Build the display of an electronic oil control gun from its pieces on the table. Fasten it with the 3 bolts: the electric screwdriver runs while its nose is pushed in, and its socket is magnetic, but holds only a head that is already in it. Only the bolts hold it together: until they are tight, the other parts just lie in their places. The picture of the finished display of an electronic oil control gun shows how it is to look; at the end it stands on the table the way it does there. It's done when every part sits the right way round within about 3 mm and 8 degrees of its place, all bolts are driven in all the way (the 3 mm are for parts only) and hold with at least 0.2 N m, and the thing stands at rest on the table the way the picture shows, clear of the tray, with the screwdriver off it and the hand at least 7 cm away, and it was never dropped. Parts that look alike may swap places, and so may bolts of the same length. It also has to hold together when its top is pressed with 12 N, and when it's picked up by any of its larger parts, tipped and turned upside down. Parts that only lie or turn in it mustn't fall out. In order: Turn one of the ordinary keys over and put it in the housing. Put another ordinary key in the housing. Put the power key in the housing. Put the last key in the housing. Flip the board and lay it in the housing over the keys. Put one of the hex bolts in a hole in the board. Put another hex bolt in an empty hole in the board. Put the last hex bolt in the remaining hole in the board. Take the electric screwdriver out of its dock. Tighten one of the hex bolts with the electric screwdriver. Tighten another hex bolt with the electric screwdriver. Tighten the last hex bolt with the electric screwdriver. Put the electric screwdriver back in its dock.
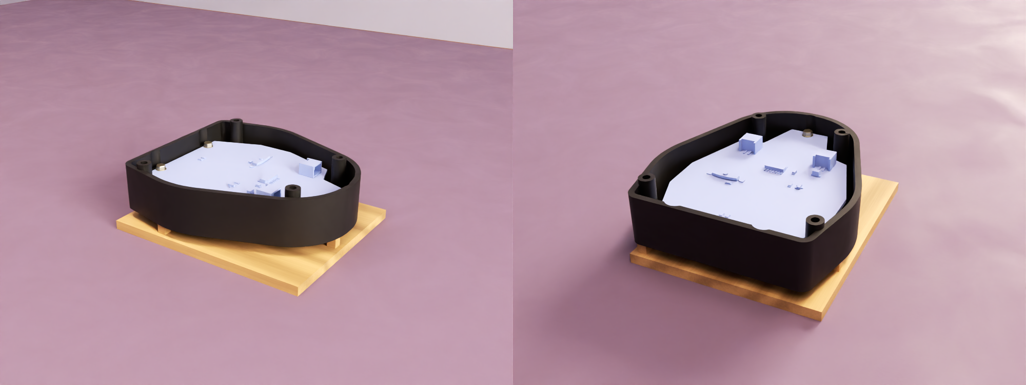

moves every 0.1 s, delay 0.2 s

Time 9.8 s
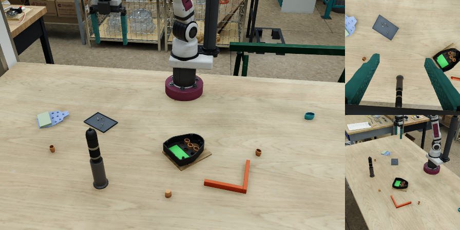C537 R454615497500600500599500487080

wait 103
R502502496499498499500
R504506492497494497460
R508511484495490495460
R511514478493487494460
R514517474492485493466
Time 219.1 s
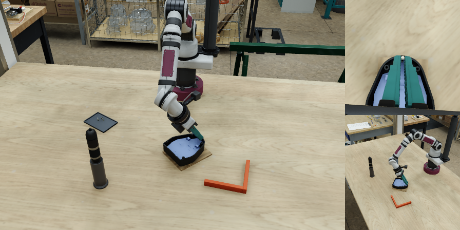C537 R528690467545584531555501417006

R499501500506500490500
R499502499507500489500
R499501499507500490500
R500501499505500492500
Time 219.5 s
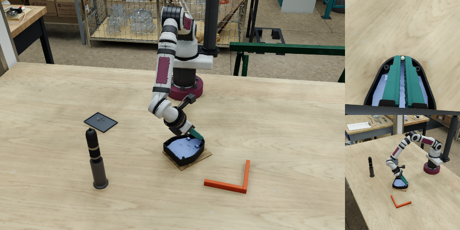C537 R528690467554576537556501417006

R499502500504500495500
R499502500502501497500
hold
R500500500500500500500
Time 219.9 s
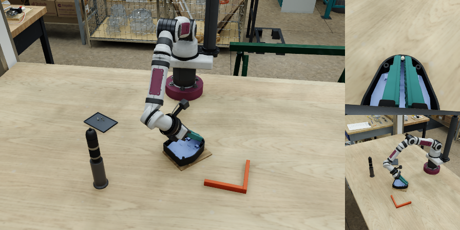C537 R528691467561567542556501417006

hold
hold
hold
hold
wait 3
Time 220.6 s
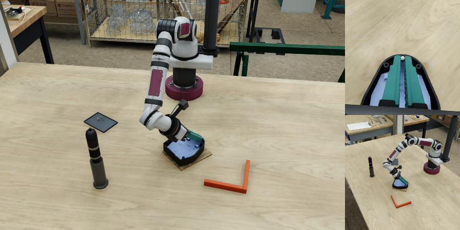C537 R528691467561567542556501417006

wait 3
R500501500
R500501500500500500514
R500500500500500500504
R500500500
hold
hold
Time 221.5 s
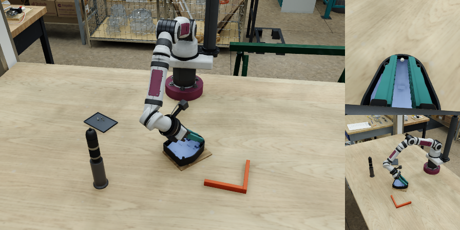C537 R528691467561567542556501417020

hold
hold
hold
hold
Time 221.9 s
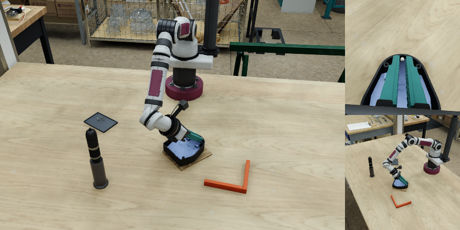C537 R528691467561567542556501417010

hold
hold
hold
hold
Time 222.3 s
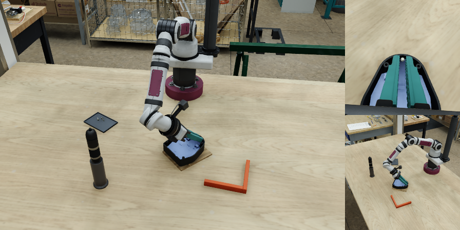C537 R528691467561567542556501417010

hold
hold
hold
hold
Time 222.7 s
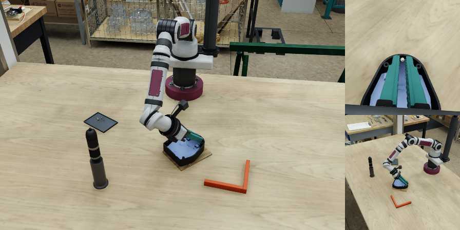C537 R528691467561567542556501417010

hold
hold
hold
hold
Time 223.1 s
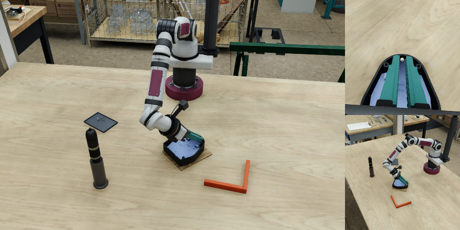C537 R528691467561567542556501417010

hold
hold
hold
hold
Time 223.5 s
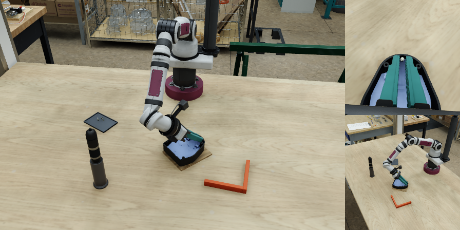C537 R528691467561567542556501417010

hold
hold
hold
hold
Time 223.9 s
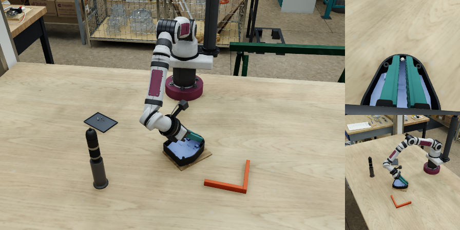C537 R528691467561567542556501417010

hold
hold
hold
hold
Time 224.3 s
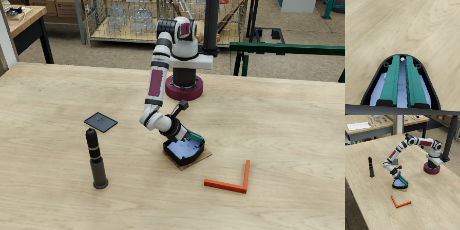C537 R528691467561567542556501417010

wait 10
R500496500
R500487500
R493481503499497501500
R479482509498492502500
R467487514497487503500
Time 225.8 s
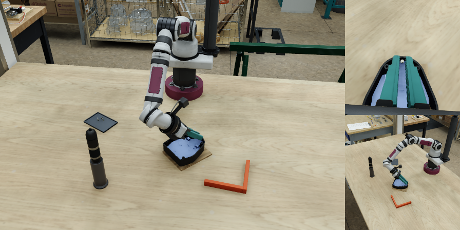C537 R527688467561567542556501417010

R457492517496484504500
R452494519496482504500
R450496521498481503500
R449498521499480503500
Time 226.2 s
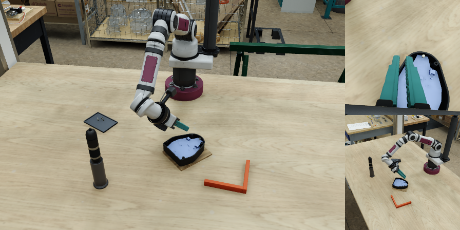C537 R513683473550572548570499429010

R450498521500480503500
R450499521500480503500
R450501521501479503500
R450502521502479503500
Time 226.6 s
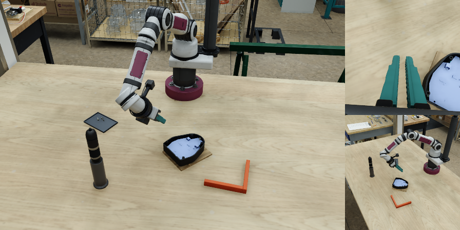C537 R492681481533575558587501450010

R449503521504480502500
R449505521505480501500
R449508521505480501500
R449510521506481501500
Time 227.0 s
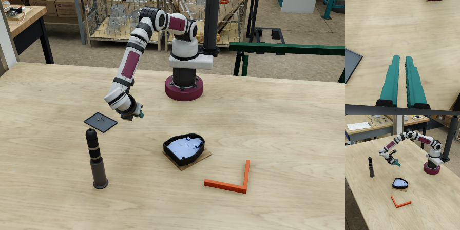C537 R471682489514573567597504476010

R449510521507481500500
R449512520508481499500
R449513519509482499500
R453513519509484500500
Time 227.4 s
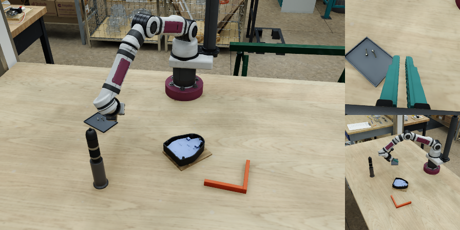C537 R449686498495567574600504503010

R461511517507486500500
R473508511505489500500
R487504505503494500500
hold
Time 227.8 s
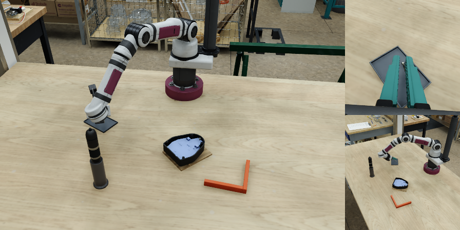C537 R432691505481559578597500523010

hold
hold
hold
hold
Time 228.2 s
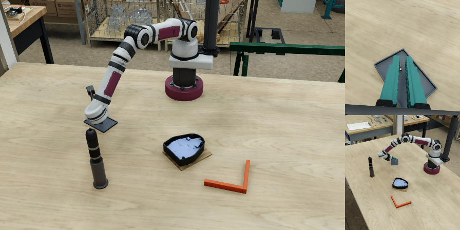C537 R430691506478558579596500527010

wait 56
R500501500
R499505500
R499510500
R500512500500499500500
R500512500
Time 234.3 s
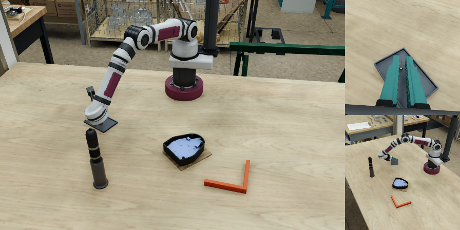C537 R429693506478557579596500527010

R500510500
R500508500
R500505499
hold
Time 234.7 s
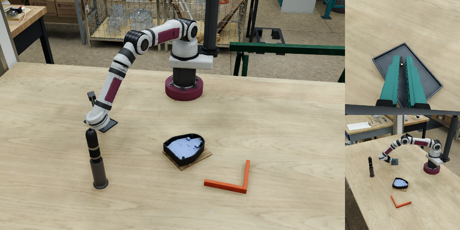C537 R429697506477557579596500527010

R500501500
hold
hold
hold
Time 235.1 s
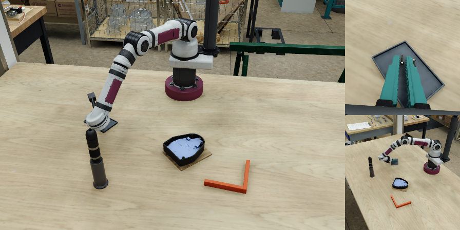C537 R429698506477557579596500528010

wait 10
R500500500500500500490
hold
hold
hold
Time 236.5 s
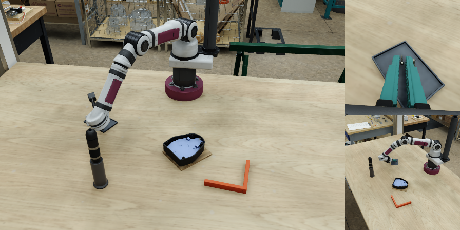C537 R429698506477558579596500528007

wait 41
R499494500
R500487500
R503478498499500501500
R508474495497500503500
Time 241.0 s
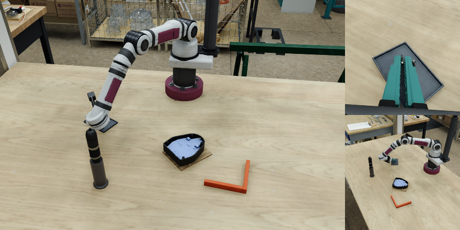C537 R429697506477558579596500528006

R517477489493501507500
R524484484489503511500
R528489480486504512500
R530491478484504511500
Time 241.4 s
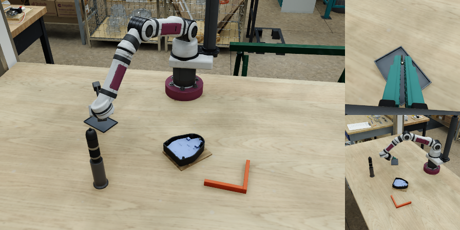C537 R434687502473562574596510527006

R531493478483505510500
R530493479483506509500
R529494479483507508500
R530494480483508507500
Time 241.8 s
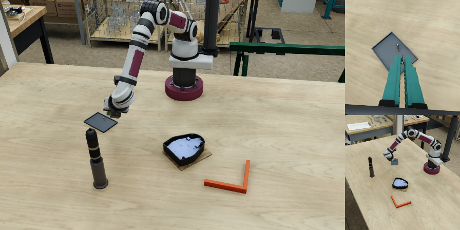C537 R447684493465572560594531517006

R530496481482508505500
R529497481482509504500
R528497480482510504500
R528498479483510503500
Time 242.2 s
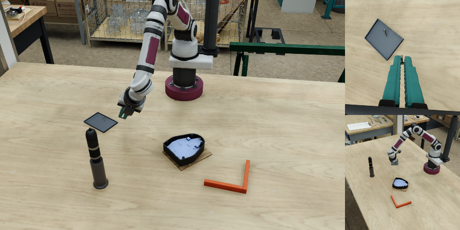C537 R459682485463582544591542498006

R527500480483511502500
R526501481483511501500
R525502482483512499500
R526502482483512498500
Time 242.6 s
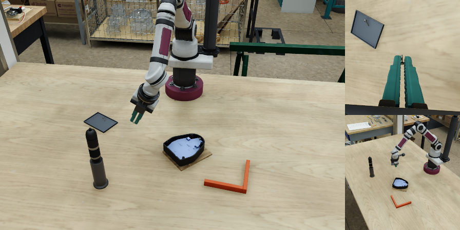C537 R471681477465589528587543474006

R526503481483512498500
R526504482484513497500
R526505482484513496500
R525505481485513495500
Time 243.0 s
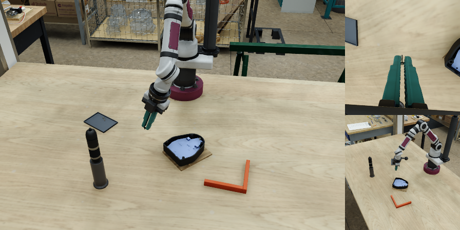C537 R482682470469595511581532450006

R525505481485514494500
R525505482485514494500
R526505482486514493500
R524505482487513493500
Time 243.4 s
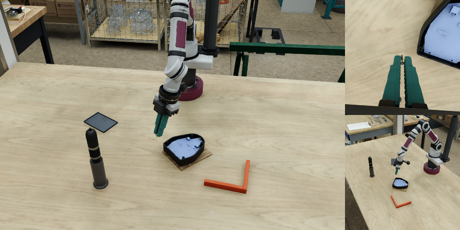C537 R493684463476597496570514430006

R518509487490510494500
R511513493494506496500
R505510497
hold
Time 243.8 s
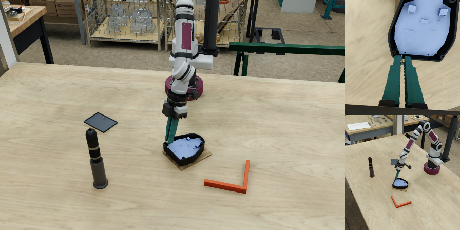C537 R501687457483597484558497419006

hold
R500500500
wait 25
R499501499500499499500
R498502498501497499500
R498503498501497500500
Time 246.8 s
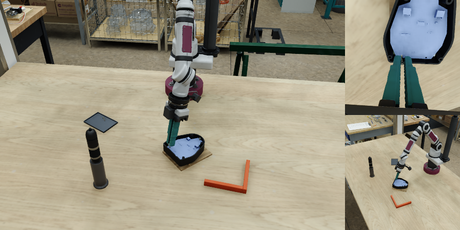C537 R502689456484597483557495418006

R499502499501498500500
R499501500
R499502499
R499501499499500501500
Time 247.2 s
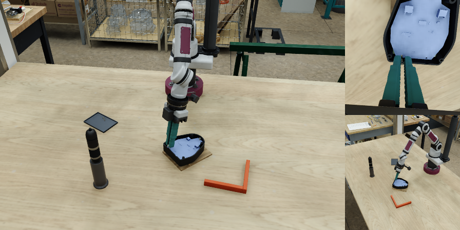C537 R502689456485598484560496420006

R499501499498500502500
R499501500495500505500
R500501500492500508500
R501501501491500509500
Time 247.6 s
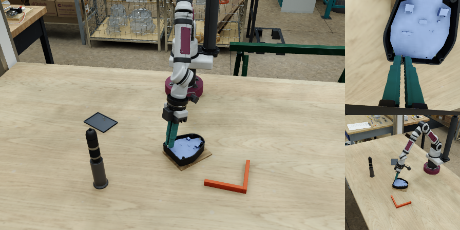C537 R501690455484597483560496420006

R502501502491501509500
R502502501492500507500
R502502500495500505500
R501501500497500502500
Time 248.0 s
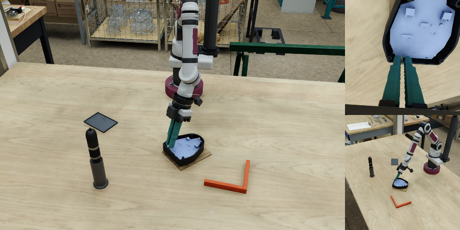C537 R501690456472592471561493421006

hold
hold
hold
hold
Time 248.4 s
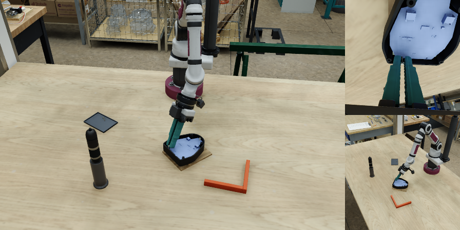C537 R502691456469589466561492421006

hold
hold
hold
hold
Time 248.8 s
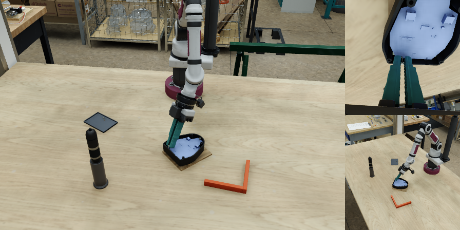C537 R502691456469589466561492421006

hold
hold
hold
hold
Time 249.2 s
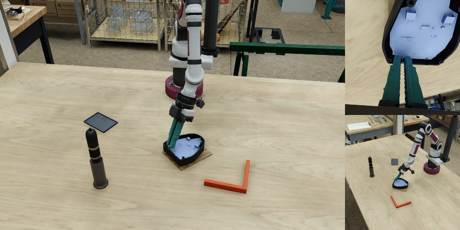C537 R502691456469589466561492421006

hold
R500500500500500501500
R501500500499500502500
R500501501498500504500
R500501501496500505500
